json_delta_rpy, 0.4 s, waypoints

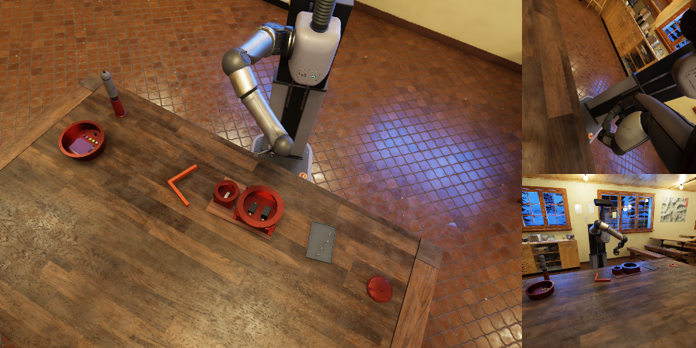R 399 -90 131, 1 1 -100, -98 -20 -1, 0, tips 15 34 90, 16 45 91, 6 37 56, -8 35 50. Base. Camera 1140 -127 1168, -52 1 -85, -14 98 10

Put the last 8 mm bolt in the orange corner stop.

{"arm": {"position": {"x": 11.7, "y": -27.5, "z": -5.8}, "rotation": {"roll": -0.7, "pitch": -0.1, "yaw": 13.3}, "thumb": {"thumb_x": 0.0, "thumb_y": 1.2, "thumb_z": -0.2}, "index": {"index_x": 0.8, "index_y": -2.7, "index_z": -2.0}, "middle": {"middle_x": 0.0, "middle_y": 0.0, "middle_z": 0.2}, "ring": {"ring_x": 0.0, "ring_y": 0.0, "ring_z": 0.1}}, "base": {"forward": -0.1, "left": -0.1, "turn_left": 0.0}}
